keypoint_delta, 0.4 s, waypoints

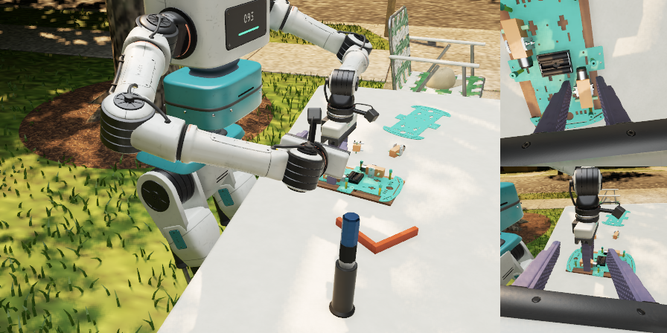R 154 444 943, 28 24 93, 93 18 -33, 77. L 220 625 1119, 0 100 0, -52 0 -86, 41. Base. Camera 658, -1 47 88, 100 1 0

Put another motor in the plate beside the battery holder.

R500500500 L500498500 B500500500
